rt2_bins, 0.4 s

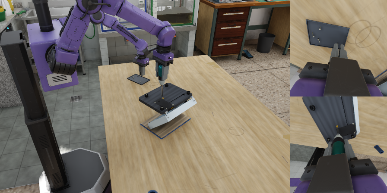R 492 -355 308, -5 0 -100, 17 -99 -1, 35. L 607 128 70, 0 0 -100, 39 -92 0, 7. Base. Camera 7 -1210 827, 35 76 -55, 90 -43 -1

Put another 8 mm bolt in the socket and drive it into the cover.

0 128 127 135 128 128 128 253 128 128 128 128 128 128 232 128 128 128
